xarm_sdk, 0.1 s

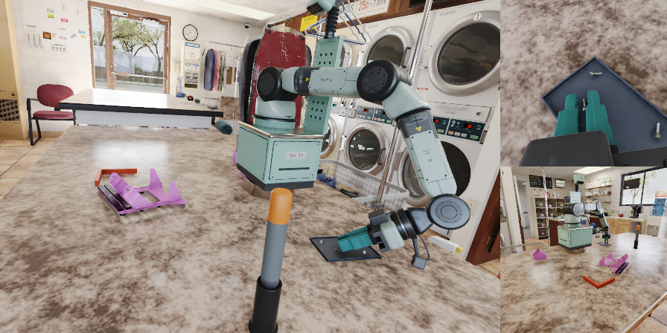R 16 411 29, 59 -56 -59, -69 -72 0, 11. Camera 500 835 371, -42 -86 -28, -91 41 10
arm.set_servo_cartesian([16.5, 411.2, 28.6, 179.9, -54.1, -43.6])
arm.set_gripper_position(100)

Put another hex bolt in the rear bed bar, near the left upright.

arm.set_servo_cartesian([18.1, 409.9, 25.6, 179.9, -54.1, -43.6])
